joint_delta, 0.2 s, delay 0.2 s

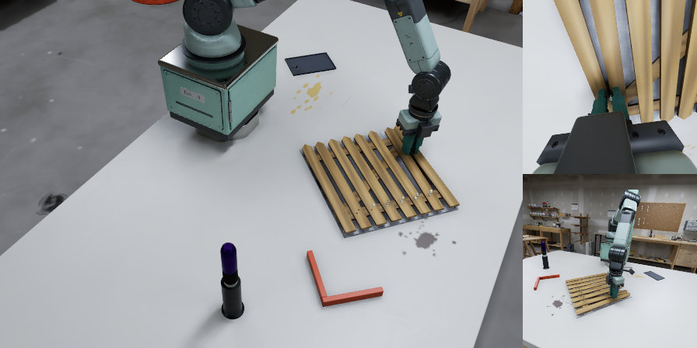R joints -27 63 -15 88 26 33 44, 510 127 34, -1 0 -100, -72 -70 0, 13. Camera 680 -920 958, -36 59 -72, 85 52 0

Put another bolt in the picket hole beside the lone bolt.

R505500504499501502496497
